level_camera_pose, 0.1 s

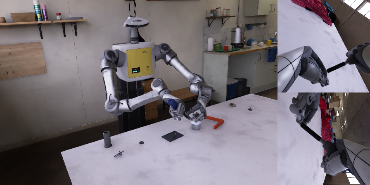R 158 466 991, -19 70 -69, 89 -18 -42, 0, tips 23 65 115, 22 42 72, 6 41 72, -10 35 68. L 241 508 1100, -89 38 -25, -38 -34 86, 0, tips 18 -43 122, 20 -56 122, 7 -49 67, -11 -47 60. Base. Camera 1427, -2 29 96, 100 7 0
R540617498481570431589482458000t500500500i500500500m500500500r500500500 L560627525411538475462466586000t500500500i500500500m500500500r500500500 B500500500

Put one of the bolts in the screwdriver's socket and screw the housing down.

R541616497492566425591474468000t501506495i501506487m500509492r498512491 Lt501493497i501507497r500501500
